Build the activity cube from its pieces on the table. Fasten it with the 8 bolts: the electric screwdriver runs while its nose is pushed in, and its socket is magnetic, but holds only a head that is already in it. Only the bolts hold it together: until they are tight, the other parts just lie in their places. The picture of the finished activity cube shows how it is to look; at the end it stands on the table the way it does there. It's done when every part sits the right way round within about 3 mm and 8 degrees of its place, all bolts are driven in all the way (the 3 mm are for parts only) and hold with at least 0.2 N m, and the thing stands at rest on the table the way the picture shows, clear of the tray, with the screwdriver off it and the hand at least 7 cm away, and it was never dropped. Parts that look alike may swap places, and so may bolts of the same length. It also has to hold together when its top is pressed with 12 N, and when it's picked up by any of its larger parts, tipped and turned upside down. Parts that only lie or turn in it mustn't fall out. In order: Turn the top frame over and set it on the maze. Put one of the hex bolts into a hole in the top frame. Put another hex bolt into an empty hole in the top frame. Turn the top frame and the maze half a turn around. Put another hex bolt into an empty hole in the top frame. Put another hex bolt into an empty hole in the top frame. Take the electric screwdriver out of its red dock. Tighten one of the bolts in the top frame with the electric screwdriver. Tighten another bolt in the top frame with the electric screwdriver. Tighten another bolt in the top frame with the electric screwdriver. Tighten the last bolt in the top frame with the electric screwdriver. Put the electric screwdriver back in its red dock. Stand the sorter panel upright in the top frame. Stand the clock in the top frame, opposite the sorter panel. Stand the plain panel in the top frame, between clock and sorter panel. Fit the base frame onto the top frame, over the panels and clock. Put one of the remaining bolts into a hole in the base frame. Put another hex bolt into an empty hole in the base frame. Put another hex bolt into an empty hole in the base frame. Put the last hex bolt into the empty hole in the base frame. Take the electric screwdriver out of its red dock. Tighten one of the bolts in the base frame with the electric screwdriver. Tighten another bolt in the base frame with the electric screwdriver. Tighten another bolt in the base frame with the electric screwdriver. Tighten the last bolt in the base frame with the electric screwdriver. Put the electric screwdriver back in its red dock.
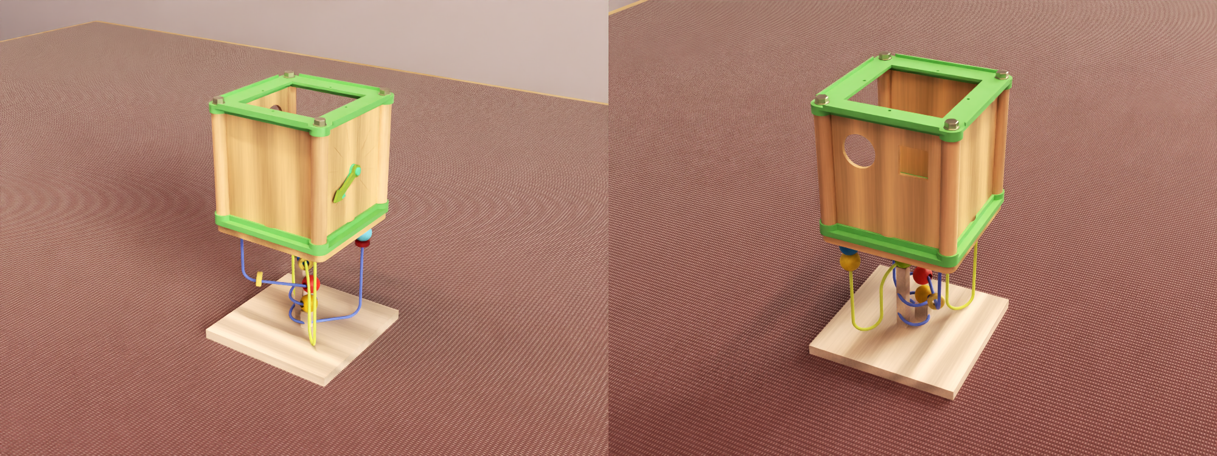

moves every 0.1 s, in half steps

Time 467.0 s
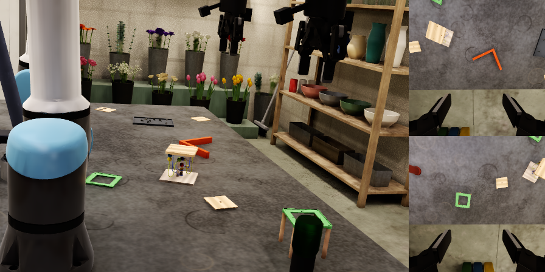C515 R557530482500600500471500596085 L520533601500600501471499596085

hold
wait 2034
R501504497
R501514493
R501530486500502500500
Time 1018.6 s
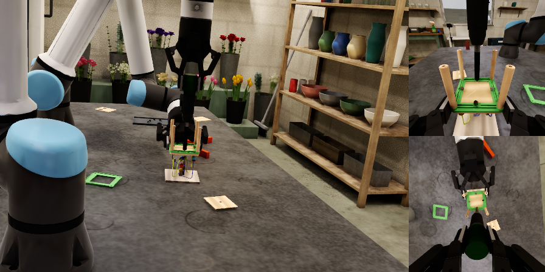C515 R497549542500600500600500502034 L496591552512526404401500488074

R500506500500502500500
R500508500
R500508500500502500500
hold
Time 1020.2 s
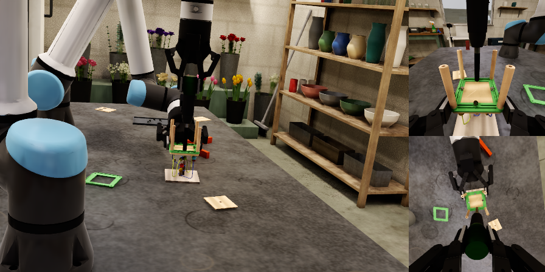C515 R497550542500600499600500496034 L496591552512526404401500488074

R499508498
R499508498500502500500
hold
R500506500500502500500
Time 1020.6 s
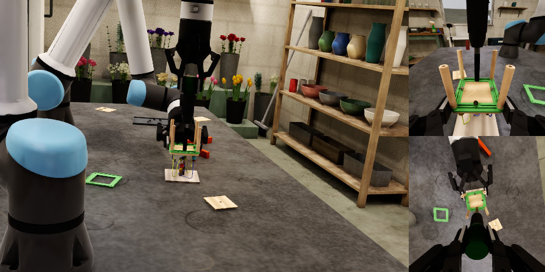C515 R497550542500600500600500495034 L496591552512526404401500488074

R500508500500502500500
R500508500500502500500
hold
R500498500500500500500
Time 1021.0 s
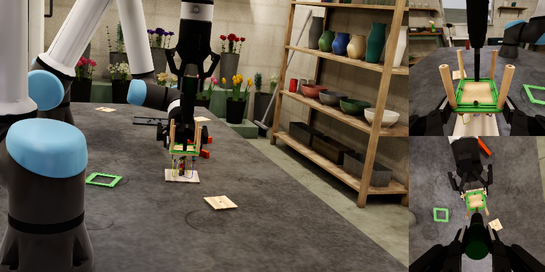C515 R497551542500600500600500495034 L496591552512526404401500488074

hold
hold
hold
hold
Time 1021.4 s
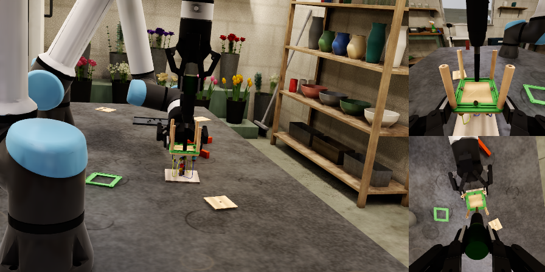C515 R497550542500600499600500495034 L496591552512526404401500488074

hold
hold
hold
hold
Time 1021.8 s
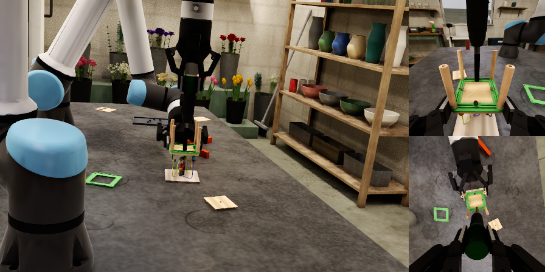C515 R497550542500600499600500495034 L496591552512526404401500488074

hold
hold
hold
hold
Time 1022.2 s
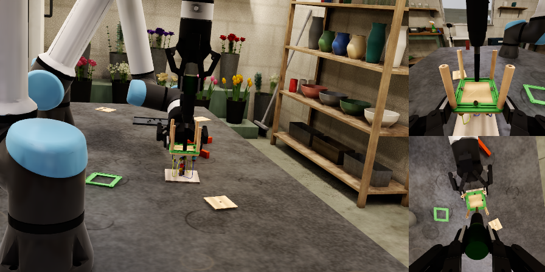C515 R497550542500600499600500495034 L496591552512526404401500488074

hold
hold
hold
hold
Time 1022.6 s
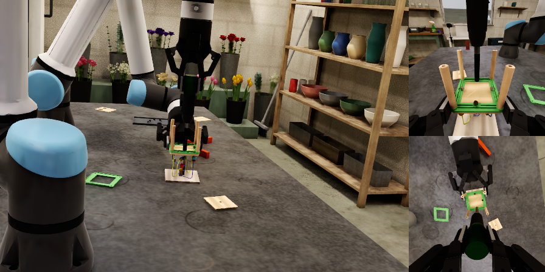C515 R497550542500600499600500495034 L496591552512526404401500488074

hold
hold
hold
hold
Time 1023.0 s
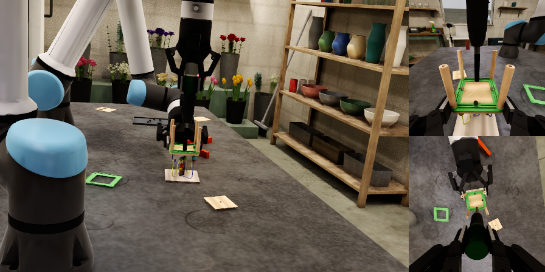C515 R497550542500600499600500495034 L496591552512526404401500488074

hold
hold
hold
hold
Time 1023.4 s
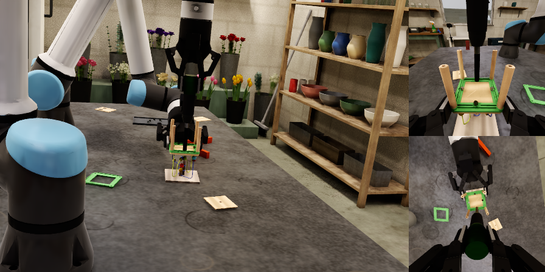C515 R497550542500600500600500495034 L496591552512526404401500488074

hold
hold
hold
hold
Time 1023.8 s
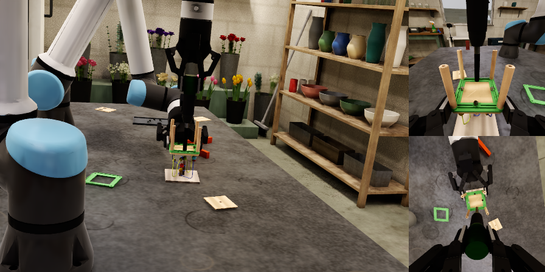C515 R497550542500600500600500495034 L496591552512526404401500488074

hold
hold
hold
hold
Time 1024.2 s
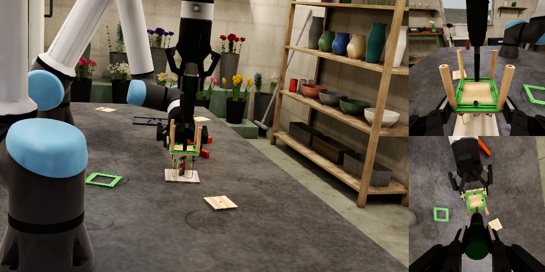C515 R497550542500600500600500495034 L496591552512526404401500488074

hold
hold
hold
hold
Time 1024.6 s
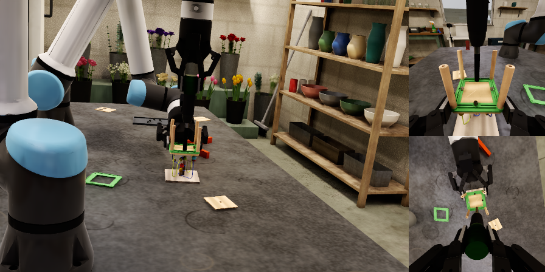C515 R497550542500600500600500495034 L496591552512526404401500488074

hold
hold
hold
hold
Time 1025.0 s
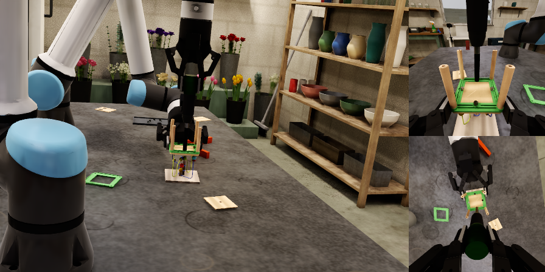C515 R497550542500600500600500495034 L496591552512526404401500488074

hold
hold
hold
hold
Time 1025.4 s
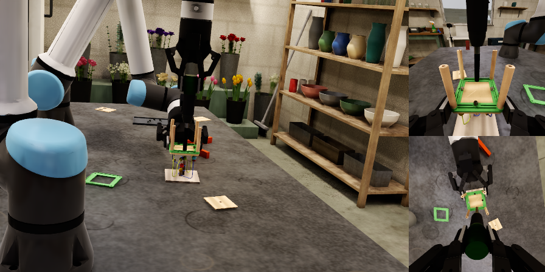C515 R497550542500600500600500495034 L496591552512526404401500488074

hold
hold
hold
hold
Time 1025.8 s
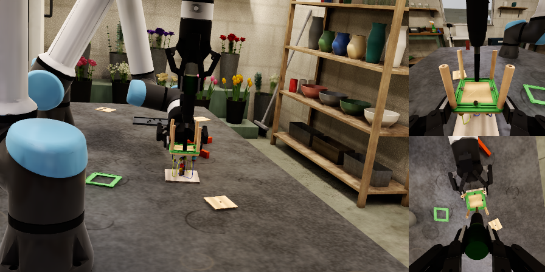C515 R497550542500600500600500495034 L496591552512526404401500488074

hold
hold
hold
hold
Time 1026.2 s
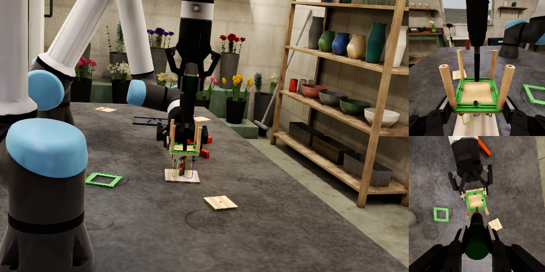C515 R497550542500600500600500495034 L496591552512526404401500488074

hold
hold
hold
hold
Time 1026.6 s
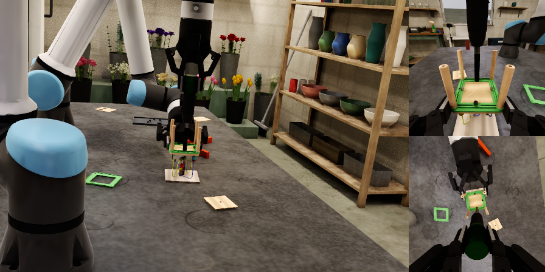C515 R497550542500600500600500495034 L496591552512526404401500488074

hold
hold
hold
hold
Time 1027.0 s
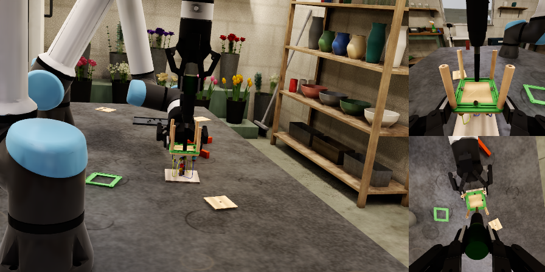C515 R497550542500600500600500495034 L496591552512526404401500488074

hold
hold
hold
hold
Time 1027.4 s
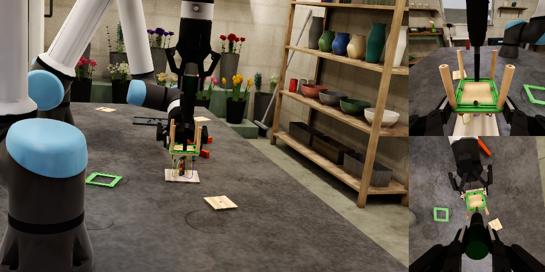C515 R497550542500600500600500495034 L496591552512526404401500488074

hold
hold
hold
hold
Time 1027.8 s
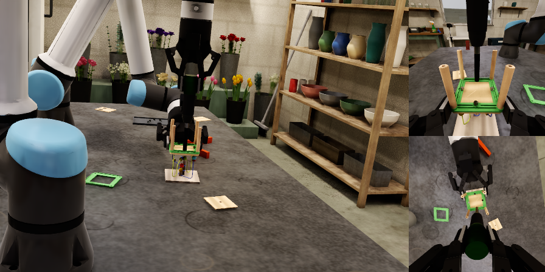C515 R497550542500600500600500495034 L496591552512526404401500488074

hold
hold
hold
hold
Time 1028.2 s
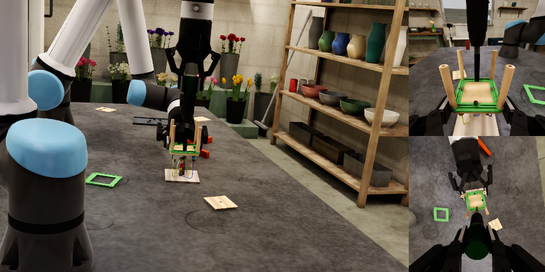C515 R497550542500600500600500495034 L496591552512526404401500488074

hold
hold
hold
hold
hold
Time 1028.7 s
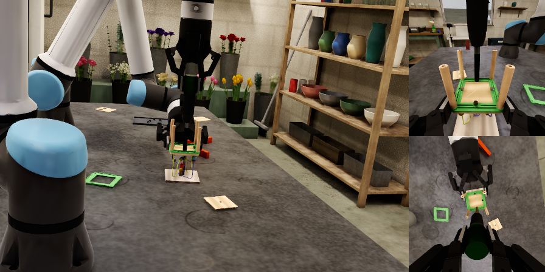C515 R497550542500600500600500495034 L496591552512526404401500488074

hold
hold
hold
hold
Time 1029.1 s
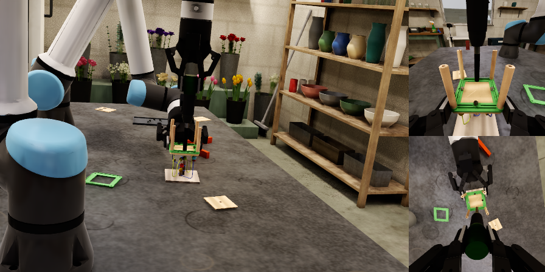C515 R497550542500600500600500495034 L496591552512526404401500488074

hold
hold
hold
hold
hold
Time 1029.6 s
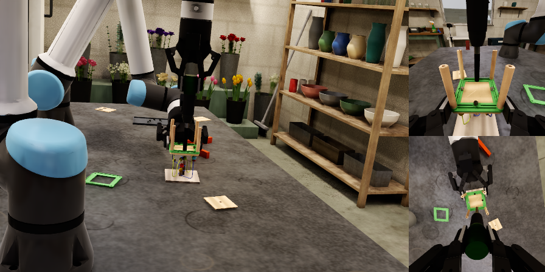C515 R497550542500600500600500495034 L496591552512526404401500488074

R500502500
R499496498
R497490499
R496480502
